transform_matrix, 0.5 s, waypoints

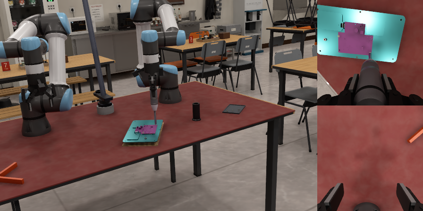R 378 -437 986, 0 -1 -100, 0 -100 1, 81. L 456 88 962, 0 0 -100, -87 50 0, 36. Camera 1955 -729 1427, -83 47 -30, 50 86 -6
right matrix: 1.000 0.001 -0.004 0.378 0.001 -1.000 -0.007 -0.437 -0.004 0.007 -1.000 0.986; gripper: 0.081
left matrix: -0.499 -0.866 0.004 0.456 -0.867 0.499 0.000 0.088 -0.002 -0.004 -1.000 0.962; gripper: 0.036

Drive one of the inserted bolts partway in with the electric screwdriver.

left matrix: -0.499 -0.866 0.008 0.456 -0.866 0.499 0.002 0.088 -0.006 -0.006 -1.000 0.964; gripper: 0.026
